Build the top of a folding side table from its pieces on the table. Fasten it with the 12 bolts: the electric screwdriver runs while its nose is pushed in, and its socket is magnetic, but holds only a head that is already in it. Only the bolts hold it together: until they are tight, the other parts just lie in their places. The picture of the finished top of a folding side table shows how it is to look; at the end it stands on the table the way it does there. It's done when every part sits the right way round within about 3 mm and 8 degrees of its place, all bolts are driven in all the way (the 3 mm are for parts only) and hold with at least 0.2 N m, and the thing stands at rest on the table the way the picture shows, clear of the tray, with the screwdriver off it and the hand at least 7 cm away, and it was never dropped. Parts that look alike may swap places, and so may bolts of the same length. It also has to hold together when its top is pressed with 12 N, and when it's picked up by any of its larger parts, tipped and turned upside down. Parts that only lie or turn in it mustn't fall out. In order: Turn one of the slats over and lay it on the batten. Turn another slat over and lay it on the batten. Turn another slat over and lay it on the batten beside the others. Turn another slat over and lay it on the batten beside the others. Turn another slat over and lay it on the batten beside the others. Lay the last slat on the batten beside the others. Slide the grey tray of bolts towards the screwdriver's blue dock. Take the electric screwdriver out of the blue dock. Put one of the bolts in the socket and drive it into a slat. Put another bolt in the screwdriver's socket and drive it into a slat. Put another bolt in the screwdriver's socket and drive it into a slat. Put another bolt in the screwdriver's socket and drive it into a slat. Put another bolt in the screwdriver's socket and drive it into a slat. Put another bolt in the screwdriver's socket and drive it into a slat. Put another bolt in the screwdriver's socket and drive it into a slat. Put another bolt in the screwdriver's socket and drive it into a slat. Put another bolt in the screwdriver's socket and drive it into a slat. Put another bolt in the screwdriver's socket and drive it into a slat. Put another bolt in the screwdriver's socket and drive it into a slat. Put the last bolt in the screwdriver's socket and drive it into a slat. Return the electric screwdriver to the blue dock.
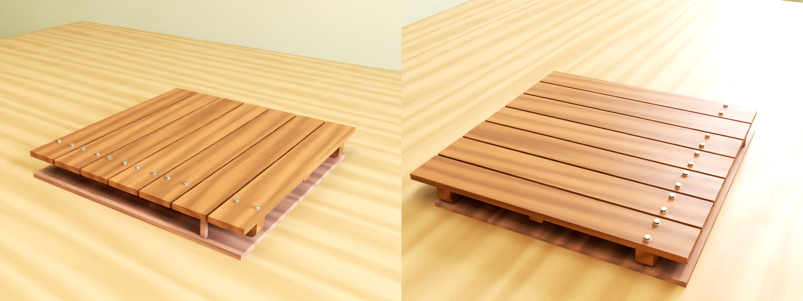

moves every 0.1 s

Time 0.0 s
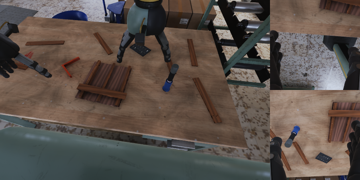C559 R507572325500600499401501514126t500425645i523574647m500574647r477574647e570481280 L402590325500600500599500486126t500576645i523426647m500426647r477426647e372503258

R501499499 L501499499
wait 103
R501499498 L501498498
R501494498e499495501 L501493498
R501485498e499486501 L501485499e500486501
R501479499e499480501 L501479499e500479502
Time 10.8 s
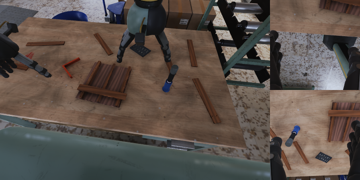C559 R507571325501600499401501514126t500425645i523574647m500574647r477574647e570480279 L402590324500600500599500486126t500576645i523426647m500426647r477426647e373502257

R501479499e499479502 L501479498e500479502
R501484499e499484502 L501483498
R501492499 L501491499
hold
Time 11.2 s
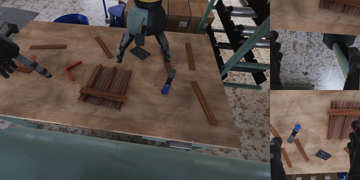C559 R507572325500600500401500514126t500425645i523574647m500574647r477574647e570482280 L402590325500600500599500486126t500576645i523426647m500426647r477426647e372503258

hold
R501498498
hold
hold
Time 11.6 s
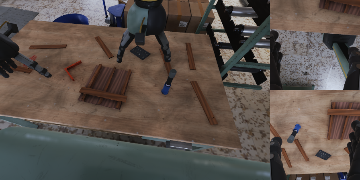C559 R507571325500600499401501514126t500425645i523574647m500574647r477574647e570481279 L402590325500600500599500486126t500576645i523426647m500426647r477426647e373503258

hold
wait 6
Li500495498r500495498
Li500485492r500485492
Li500481490r500481490
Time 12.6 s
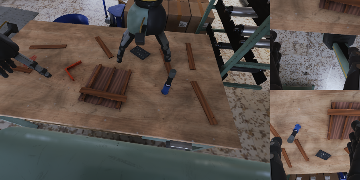C559 R507571325500600499401501514126t500425645i523574647m500574647r477574647e570481279 L402590325500600500599500486126t500576645i523424646m500426647r477424646e373503258

Li500478486r500478486
hold
Li500490492r500490492
hold
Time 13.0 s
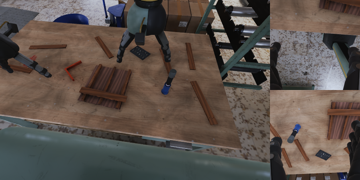C559 R507571325500600499401501514126t500425645i523574647m500574647r477574647e570481279 L402590325500600500599500486126t500576645i523400631m500426647r477400631e373503258

hold
hold
hold
L500500499501498499500
L499501500501495498500
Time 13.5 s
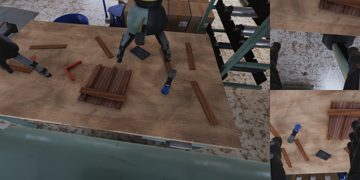C559 R507571325500600499401500514126t500425645i523574647m500574647r477574647e570481279 L402590325501600501599499488126t500576645i523398629m500426647r477398629e372504257

L497502500501492497500
L497503501502489496500
L497505502502485495500
L497507503502483493500
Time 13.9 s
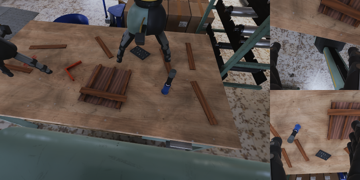C559 R507571325500600499401500514126t500425645i523574647m500574647r477574647e570481280 L401592326507600503600493504126t500576645i523398629m500426647r477398629e369509255

L497510504502481492500
L499512506501479491500
L501513507500477490500
L503515509500476489500
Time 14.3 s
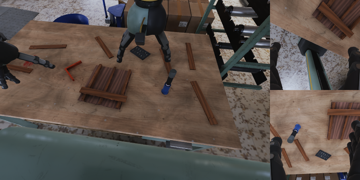C559 R507571325500600499401500514126t500425645i523574647m500574647r477574647e570481279 L400598329520597509590478538126t500576645i523398629m500426647r477398629e363519252

L506517511499475487500e487533500
L510519512497475486500e487538505
L514520514495475487500e490538509
L518520516494475487500e493537513
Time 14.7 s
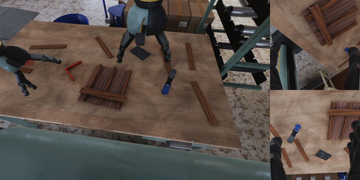C559 R508571325500600499401501514126t500425645i523574647m500574647r477574647e570481280 L406607336535592514563465570126t500576645i523398629m500426647r477398629e358533254

L523519518493477487500e495536517
L528518520492478487500e497534522
L531518520490479488500
L533515522490480489500
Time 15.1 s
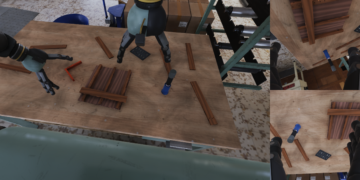C559 R508572325500600500401501514126t500425645i523574647m500574647r477574647e570482280 L418616345548587515530468590126t500576645i523398629m500426647r477398629e357549263

L535514521489481491500
L537511521488482492500e508521534
Re498501500 L537509521488483494500e511514535
L536506520489484496500e512507535
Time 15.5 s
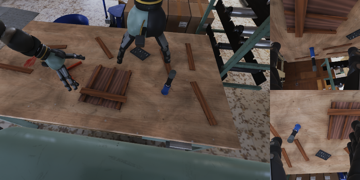C559 R508572325500600499401501514126t500425645i523574647m500574647r477574647e570481280 L432621354553584513503482598126t500576645i523398629m500426647r477398629e360557276

L537503521489483498500e515503538
Re498501501 L534501519490485499500e516496535
L528503516491486501500e515494531
L524499516493487502500e516492529
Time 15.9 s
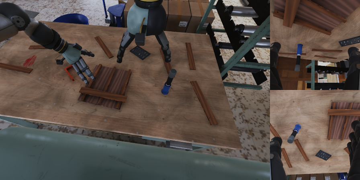C559 R507571325500600499401501514126t500425645i523574647m500574647r477574647e570481279 L446622363550585513480497598126t500576645i523398629m500426647r477398629e367556291

Re498499501 L520498515494487502500e516489526
L517499513494488503500e515487524
L513498512496489504500e515488520
L511495512497490504500e514486517
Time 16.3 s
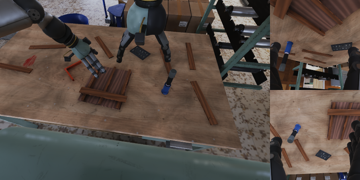C559 R507571325500600499401501514126t500425645i523574647m500574647r477574647e570481279 L452621368545588514465503594126t500576645i523398629m500426647r477398629e373551301

Re499500502 L508496510498491503500e512487515
L506495508499492503500
L504497506499494503500e509489510
L502499504499495502500
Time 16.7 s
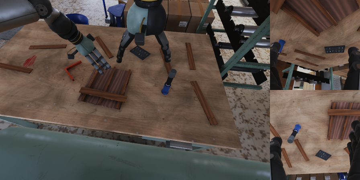C559 R507571325501600499401501514126t500425645i523574647m500574647r477574647e570481279 L454620373539591516453504588126t500576645i523398629m500426647r477398629e377546305

L502496504500497501500
L502498500500499501500
L501499499
hold
hold
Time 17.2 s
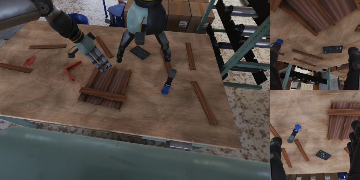C559 R507571325500600499401501514126t500425645i523574647m500574647r477574647e570481279 L455620374538591517451504587126t500576645i523398629m500426647r477398629e378545306

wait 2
Ri500504499r500504499
Ri500512494r500512494
Ri500518490r500518490
Ri500518490r500518490
Ri500514491r500514491
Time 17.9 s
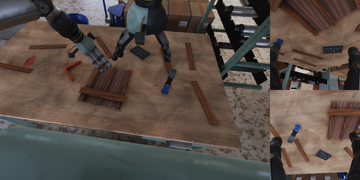C559 R507571325500600499401501514126t500425645i523590639m500574647r477590639e570481279 L455620374538591517451504587126t500576645i523398629m500426647r477398629e378545306

Ri500512491r500512491
Ri500505495r500505495
hold
Ri500504496r500504496
Ri500505495r500505495
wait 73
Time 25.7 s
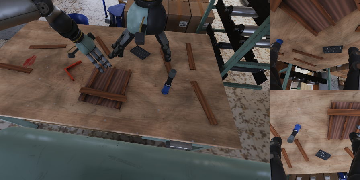C559 R507571325500600499401501514126t500424645i523598633m500574647r477598633e570481279 L455620374538591517451504587126t500576645i523398629m500426647r477398629e378545306

R502500499500500501500t500503500m500497500 L500499499t500497500m500503500
R505501499501500503500t500506500m500494500 L499500499500501501500t500493500m500507500
R509503500501500507500t500509500m500491500 L496503500501502502500t500491500m500510500
R515507501502500513500t500511500m500490500 L493506501501504503500t500490500m500510500
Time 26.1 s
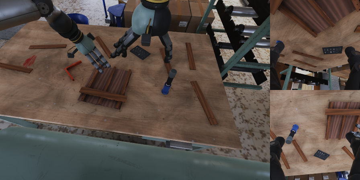C559 R510572326493600501401493514116t500432645i523598633m500566647r477598633e576483280 L453621374536592517453502588115t500568645i523398629m500435647r477398629e379545307

R521511502502500518500t500510500m500489500 L489510501501507505500t500490500m500510500
R526514503503500522500t500508500m500489500e573531498 L485514502501509507500t500492500m500510500e506497506
R529517504504500526500t500506499m500489499 L480518503500511508500t500493500m500511500
R529518503504500527500t500506499m500489499 L477519504500513509500t500494500m500511500
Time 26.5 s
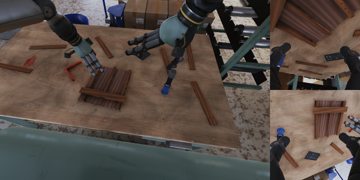C559 R518579327464593505408464513096t500440646i523598633m500554647r477598633e607497278 L446627376530594513465498594096t500559646i523398629m500445647r477398629e380545308

R528518503503500526500t500506499m500489499 L475521504500513509500t500494499m500511499
R528518504504500526500t500507500m500489495e559558473 L472523504500514509500t500493499m500511494
R527518504504500526500t500508500m500489490 L473523504500514509500t500492499m500512490
R527518504503500527500t500509500m500489487 L474522505500513509500t500492500m500511487
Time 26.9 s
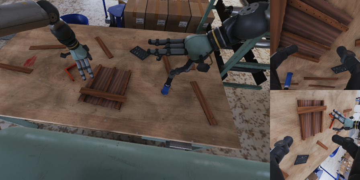C559 R530587330427568510433426509071t500448645i523598633m500537639r477598633e633522266 L433639378518598507488495599071t500551645i523398629m500462640r477398629e383546312

R528518504503500527500t500509497m500496493 L475521505499513509500t500491497m500504493
R527518505504500526500t500510494m500496494 L477520504499513508500t500491494m500504494
R527519505504501526500t500509491 L478518504498512507500t500491491m500502496
R525518504503500525500t500509488m500498497 L480516504498510506500t500491488
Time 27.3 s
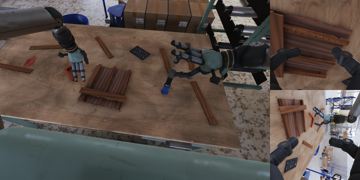C559 R540594332409539513462408505056t500459640i523598633m500532632r477598633e642544254 L423647380509600502505497600056t500541640i523398629m500468632r477398629e387547316

R523517503503500523500t500504493 L483514503499509506500t500496493
R519515503503500521500t500502495 L485513502499508505500t500497495
R515511502502500517500t500502497 L489509502499506503500t500498497
R512509502502500513500t500502498m500499499 L491507501499505503500t500498498m500501500
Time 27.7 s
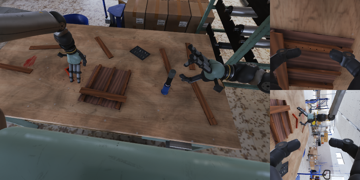C559 R550600334401506514494400501049t500465631i523598633m500532631r477598633e643555253 L416653382502600499519501598049t500535631i523398629m500468631r477398629e391549319

R508506501502500510500t500503502i500503497m500492497r500503497 L493505500499504502500t500497502i500502502m500507498r500502502
R505504500501500507500t500499502i500507494m500501500r500507494 L495504499500502501500t500502502i500499500m500499500r500499500
R503502499t500500499m500502501 L497503499500501501500t500500499
R501500499i500504496r500504496 Lm500496501
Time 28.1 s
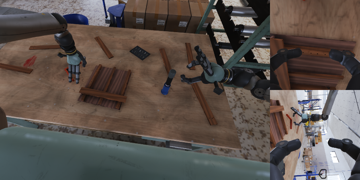C559 R552602334401498514502400499047t500466631i523602629m500531630r477602629e643559255 L415655382500600498522502598048t500534631i523398630m500469630r477398630e392550320

R500499499500501501500i500501499r500501499 L499499499t500499497
Rr500500499
R499499499500500500500t500500499r500502498
Rr500504497
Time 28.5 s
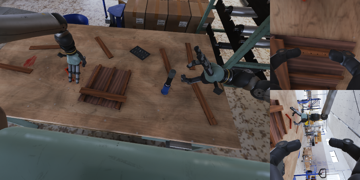C559 R552602334401497514503400500048t500466629i523602629m500532631r477600632e643560255 L415655382500600498522502598048t500533629i523399630m500468631r477399630e393550320

Rr500503498 B500503500
Rr500503497 B500509500
Rr500501499 B500517500
B500525500
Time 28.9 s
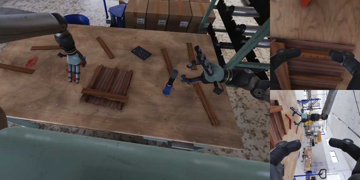C559 R551602334401497514503400500048t500466629i523602629m500532631r477601631e643560255 L414655382499600498522502598048t500533629i523399630m500468631r477399630e393550320

Rr500502498 B500533500
B500540500
B500546500
B500552500
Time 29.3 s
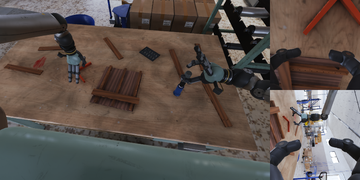C559 R551602334401497514503400500048t500466629i523602629m500532631r477601631e642560255 L414655382500600498522502598048t500533629i523399630m500468631r477399630e392550320

B500556500
B500561500
B500565500
B500567500
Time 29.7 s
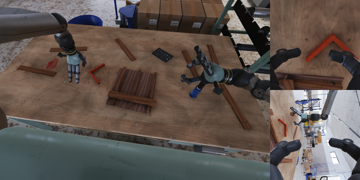C559 R552602334401497514503400500048t500466629i523602629m500532631r477601631e646560254 L414655382500600498522502598048t500533629i523399630m500468631r477399630e396550319

B500570500
B500571499
B500571499
B500570500
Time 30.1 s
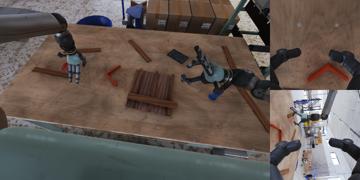C559 R552602334401497514502400500048t500466629i523602629m500532631r477601631e647560254 L415655382500600498522502598048t500533629i523399630m500468631r477399630e397550319

B500569500
B500567500
B500564500
B500559500
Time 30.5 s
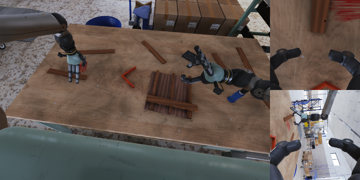C559 R552602334401498514502400500048t500466629i523602629m500532631r477601631e647560254 L415655382500600498522502598048t500533629i523399630m500468631r477399630e397550319

B500556500
B500550500
B500544500
B500537500
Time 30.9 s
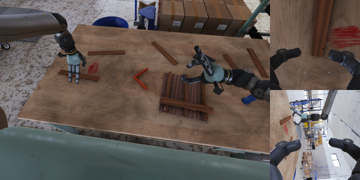C559 R552602334401498514502400500048t500466629i523602629m500532631r477601631e644560255 L415655382500600498522502598048t500533629i523399630m500468631r477399630e394550320

B500531500
B500522500
B500515500
B500507500
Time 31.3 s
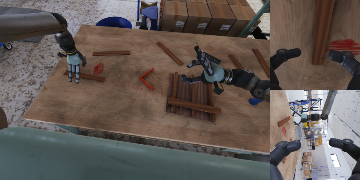C559 R552602334401498514502400500048t500466629i523602629m500532631r477601631e644560254 L415655382500600498522502598048t500533629i523399630m500468631r477399630e394550320

hold
hold
hold
hold
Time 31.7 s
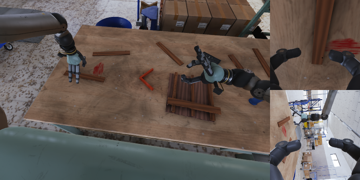C559 R552602334401497514503400500048t500466629i523602629m500532631r477601631e642560255 L414655382500600498522502598048t500533629i523399630m500468631r477399630e392550320

hold
hold
hold
hold
hold
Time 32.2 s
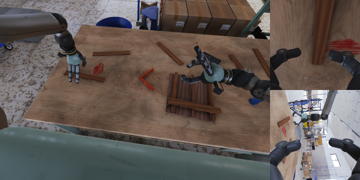C559 R552602334401497514503400500048t500466629i523602629m500532631r477601631e643560255 L415655382500600498522502598048t500533629i523399630m500468631r477399630e393550320

hold
hold
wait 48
L500501500
L500505501
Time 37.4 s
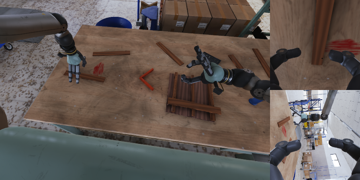C559 R552602334401497514503400500048t500466629i523602629m500532631r477601631e643560255 L415656382500600498522502598048t500533629i523399630m500468631r477399630e393550320

L499513503
L499523505
L499529507501500500500
L500529507
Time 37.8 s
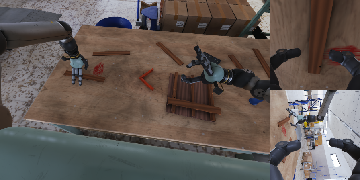C559 R552602334401497514502400500048t500466629i523602629m500532631r477601631e643560255 L414666385500600499522501598048t500533629i523399630m500468631r477399630e397556323

L500526505
L500522502
L499516500
L500510499
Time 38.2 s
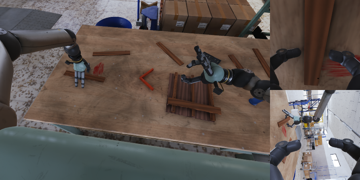C559 R552602334401497514503400500048t500466629i523602629m500532631r477601631e643560255 L414675386500600499522501598048t500533629i523399630m500468631r477399630e401562325

L500505499
L500501499
hold
hold
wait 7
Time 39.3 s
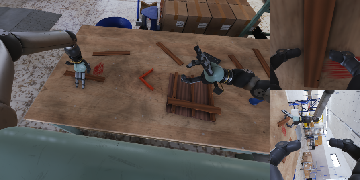C559 R552602334401497514503400500048t500466629i523602629m500532631r477601631e643560255 L414676386500600499522501598048t500533629i523399630m500468631r477399630e401563325

L500501499
L500503499
L500505498
L500505498
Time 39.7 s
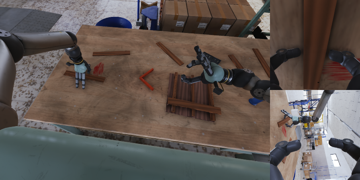C559 R552602334401497514503400500048t500466629i523602629m500532631r477601631e643560255 L414677386500600499522501598048t500533629i523399630m500468631r477399630e402564325

L500505498
L500505498
L500505499
L500499499
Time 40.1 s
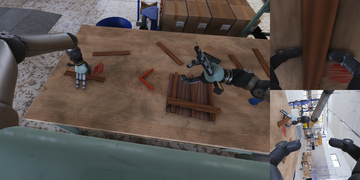C559 R552602334401497514503400499048t500466629i523602629m500532631r477601631e643560255 L414679386500600499522501598048t500533628i523399630m500468630r477399630e403565326

Lt500501501
hold
hold
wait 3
Lt500497500m500504500
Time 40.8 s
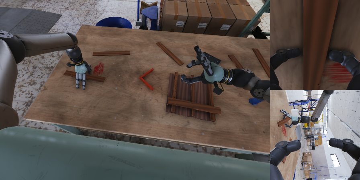C559 R552602334401497514503400500048t500466629i523602629m500532631r477601631e643560255 L414679386500600499522501598048t500534629i523399630m500468630r477399630e402565325

L500500499t500494500m500507500
L500501499t500490500m500510500
Lt500489500m500512500
Lt500497500i500499499m500503499r500499499
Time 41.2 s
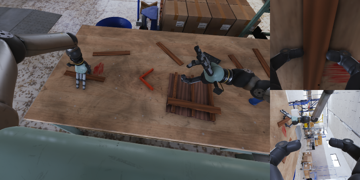C559 R552602334401497514503400500048t500466629i523602629m500532631r477601631e643560255 L414679386500600499522501598037t500528629i523399630m500474631r477399630e402565325

Lt500493497i500502501m500513494r500502501
Lt500487493i500505504m500522488r500505504
Lt500485493i500507505m500524487r500507505
Lt500484493i500507505m500524488r500507505
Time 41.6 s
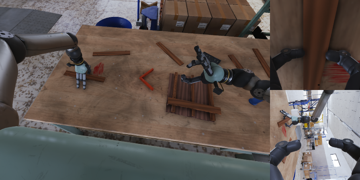C559 R552602334401497514503400500048t500466629i523602629m500532631r477601631e643560255 L414679386500600499522501598035t500528629i523403634m500475630r477403634e403565325

Li500507505r500506505
Lt500483492r500506504
Li500505504
hold
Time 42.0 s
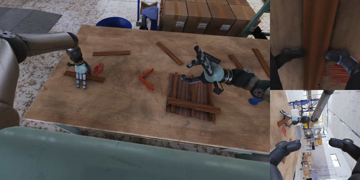C559 R552602335401497514503400500048t500466629i523602629m500532631r477601631e642560255 L414679386499600497522503598035t500527629i523407637m500475630r477407637e404565326

Lr500504503
L500500502r500504503
R499498499 L500497502
R498499499 L500491501
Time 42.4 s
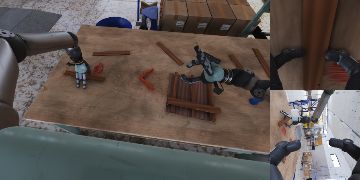C559 R552602334401497514503400500048t500466629i523602629m500532631r477601631e643560255 L414678386499600498522503598035t500527629i523409638m500475630r477409639e404565326

R496500499 L500484500
R495500499 L499474499i500502501
R494501499 L501465498501501499500
R493502500 L508463494500504496500
